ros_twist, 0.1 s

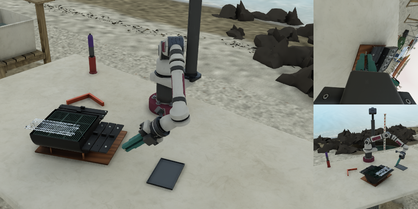R 460 184 105, 31 -69 -66, 49 -48 73, 6. Camera 1178 902 839, -68 -55 -49, -64 77 1

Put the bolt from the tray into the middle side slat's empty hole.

twist: {linear: {x: 0.027, y: -0.093, z: 0.040}, angular: {x: -0.79, y: 0.62, z: 0.91}}
gripper: {position: 0.006}
